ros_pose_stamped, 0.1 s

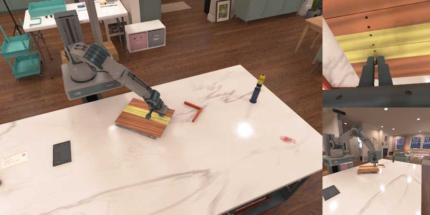R 436 379 62, -21 31 -93, -78 -63 -4, 6. Base. Camera 1300 31 1047, -66 26 -70, 38 92 -1
pose: {position: {x: 0.4360, y: 0.3793, z: 0.0617}, orientation: {x: -0.887, y: 0.421, z: 0.164, w: 0.098}}
gripper: {position: 0.0061}
base: {forward: 0.0000, left: 0.0000, turn_left: 0.000}

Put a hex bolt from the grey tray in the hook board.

pose: {position: {x: 0.4360, y: 0.3795, z: 0.0581}, orientation: {x: -0.887, y: 0.421, z: 0.164, w: 0.098}}
gripper: {position: 0.0001}
base: {forward: -0.0001, left: 0.0000, turn_left: 0.000}
